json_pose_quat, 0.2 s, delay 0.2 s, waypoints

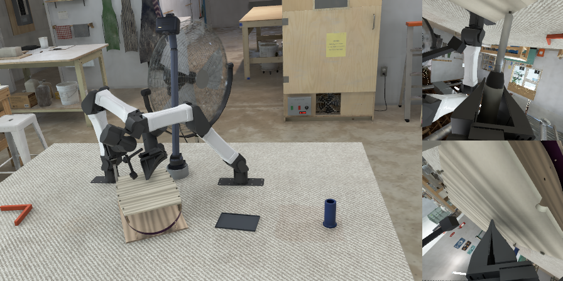R 273 -41 128, 66 31 -68, -74 16 -65, 0. L 274 -180 223, -59 -76 -26, 79 -61 0, 29. Camera 1657 535 852, -91 -20 -37, -18 98 -8
{"right": {"position": [0.273, -0.041, 0.128], "rotation": [0.380, -0.634, 0.661, -0.128], "gripper": 0.000}, "left": {"position": [0.274, -0.180, 0.223], "rotation": [0.268, 0.714, 0.348, -0.545], "gripper": 0.029}}

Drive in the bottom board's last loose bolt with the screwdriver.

{"right": {"position": [0.272, -0.041, 0.128], "rotation": [0.380, -0.634, 0.662, -0.128]}, "left": {"position": [0.274, -0.180, 0.224], "rotation": [0.263, 0.717, 0.350, -0.543], "gripper": 0.019}}
